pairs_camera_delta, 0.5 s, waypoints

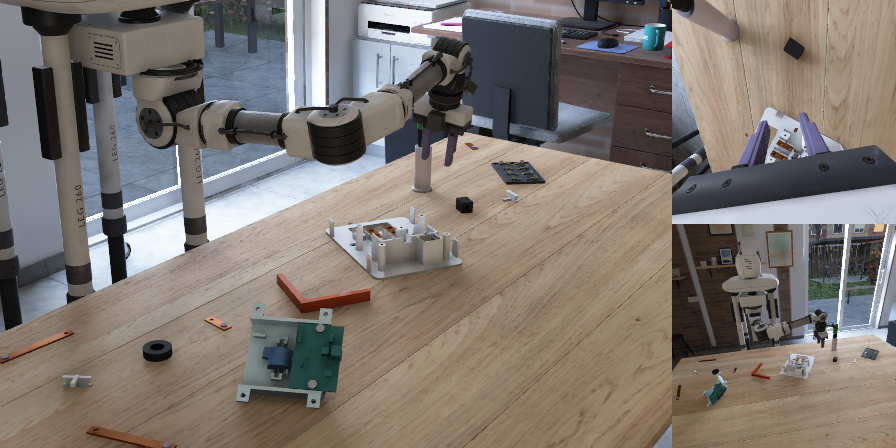R 210 -141 2019, -6 84 54, 87 30 -38, 41. Base. Camera 779, 0 -93 -37

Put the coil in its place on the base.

position x=+61 y=+24 z=+67 rotation rx=+5.9 ry=-28.0 rz=-18.4 | base forward=+0 left=+0 turn_left=+0.0
